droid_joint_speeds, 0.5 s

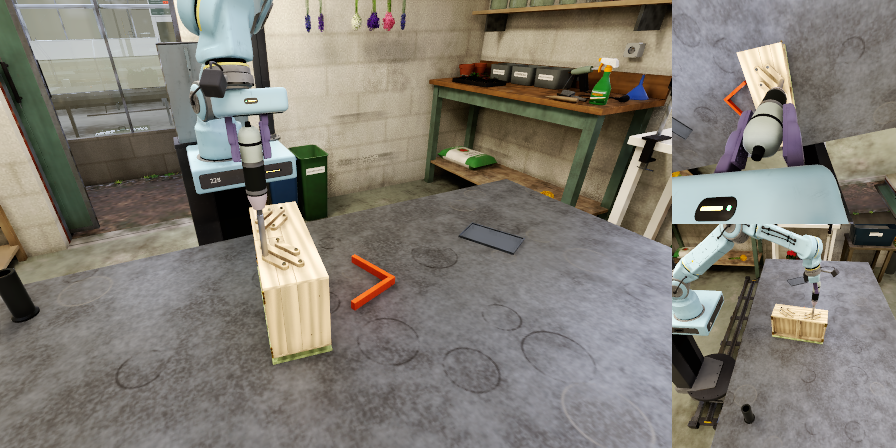R joints -17 50 -45 62 16 77 142, 742 -38 363, 26 -3 -96, -11 -99 0, 33. Torso joints 585. Base. Camera 1273 -111 521, -81 34 -48, 40 92 -2

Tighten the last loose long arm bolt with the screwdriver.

[-0.10, -0.15, -0.04, 0.23, -0.02, -0.07, -0.02, 0.72, 0.001, 0.000, 0.000, 0.000]
